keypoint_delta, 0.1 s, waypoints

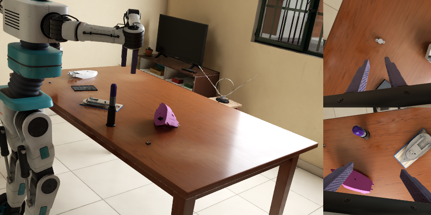R -116 449 1888, 0 100 0, -43 0 90, 128. L -597 653 2345, 2 99 16, 23 -16 96, 42. Base. Camera 726, 4 32 95, 99 -12 0

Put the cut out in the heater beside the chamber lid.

R500500500 L482504528512506485485498482 B500500500
